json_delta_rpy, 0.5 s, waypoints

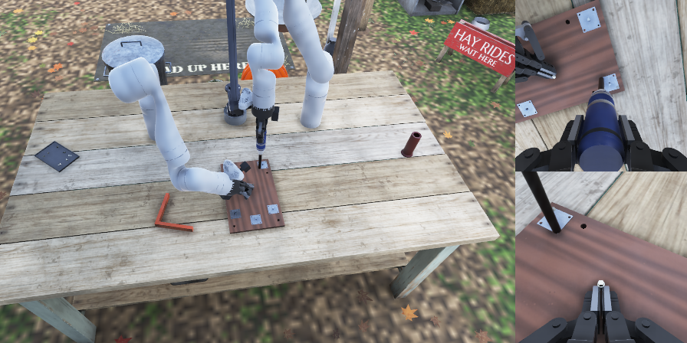R 411 2 794, -35 62 -70, 87 50 0, 2. L 307 61 960, 0 0 -100, -96 29 0, 34. Camera 1171 -114 1844, -61 12 -78, 15 99 3

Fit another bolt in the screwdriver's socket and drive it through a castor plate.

{"right": {"position": {"x": -0.4, "y": -0.8, "z": -3.9}, "rotation": {"roll": -0.3, "pitch": 0.0, "yaw": -0.1}, "grip": 0.00}, "left": {"position": {"x": -1.0, "y": 0.5, "z": 7.0}, "rotation": {"roll": -0.2, "pitch": -0.5, "yaw": -0.5}, "grip": 0.01}}
